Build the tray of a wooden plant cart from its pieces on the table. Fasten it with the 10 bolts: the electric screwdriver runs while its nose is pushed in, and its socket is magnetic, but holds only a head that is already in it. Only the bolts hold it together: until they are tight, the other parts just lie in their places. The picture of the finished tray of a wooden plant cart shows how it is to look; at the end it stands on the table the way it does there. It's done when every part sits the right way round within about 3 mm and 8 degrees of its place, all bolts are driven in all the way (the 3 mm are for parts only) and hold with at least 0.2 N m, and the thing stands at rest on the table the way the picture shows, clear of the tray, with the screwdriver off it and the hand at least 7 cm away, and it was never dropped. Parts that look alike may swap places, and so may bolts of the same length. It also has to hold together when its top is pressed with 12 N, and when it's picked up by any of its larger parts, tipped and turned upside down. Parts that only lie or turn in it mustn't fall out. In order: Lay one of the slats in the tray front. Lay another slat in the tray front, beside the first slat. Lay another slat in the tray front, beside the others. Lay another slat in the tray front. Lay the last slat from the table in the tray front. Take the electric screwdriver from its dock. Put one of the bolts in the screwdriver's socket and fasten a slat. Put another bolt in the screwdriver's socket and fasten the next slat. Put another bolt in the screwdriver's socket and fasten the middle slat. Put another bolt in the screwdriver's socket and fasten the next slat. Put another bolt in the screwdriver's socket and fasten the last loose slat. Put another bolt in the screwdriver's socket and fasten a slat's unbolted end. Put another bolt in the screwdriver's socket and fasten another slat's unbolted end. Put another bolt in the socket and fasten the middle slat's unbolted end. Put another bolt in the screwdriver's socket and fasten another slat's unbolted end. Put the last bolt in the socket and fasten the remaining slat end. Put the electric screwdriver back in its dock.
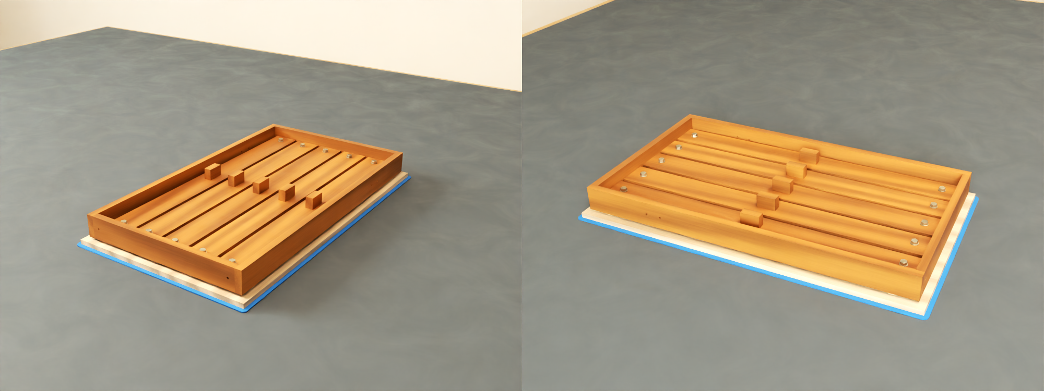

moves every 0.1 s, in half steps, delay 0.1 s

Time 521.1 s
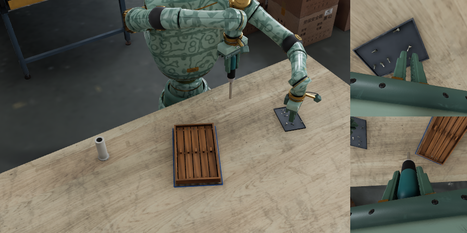C544 R537756580501600500420501440031e471713609 L607835587498600500450499413010e615785659

hold
hold
L499500502500500500500
hold
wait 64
L499502502
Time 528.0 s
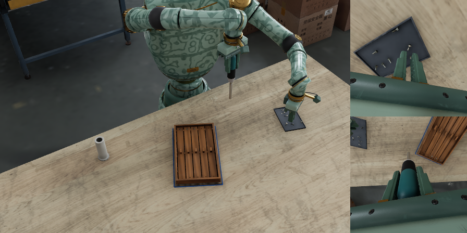C544 R537757580501600500420501440031e471713609 L607835587498600500448500415010e614785660

L501510503
L501518503
L499524502500502500500
L499522502
L499516502
